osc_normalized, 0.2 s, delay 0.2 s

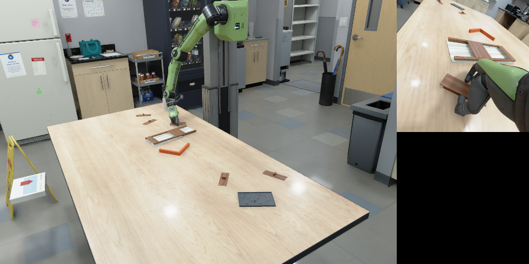R -6 -410 -5, 5 20 -98, 90 -44 -5, 20, tips 16 23 106, 17 73 106, 7 43 66, -10 41 58. Base. Camera 1806 -1166 778, -82 41 -40, 46 89 -4

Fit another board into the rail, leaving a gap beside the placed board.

[0.002, 0.000, 0.007, 0.000, 0.000, 0.000, 0.88, 0.006, 0.003, -0.004, 0.000, 0.000, 0.000, 0.000, 0.000, 0.000, 0.000, 0.000, 0.000, 0.000, 0.000, 0.000]
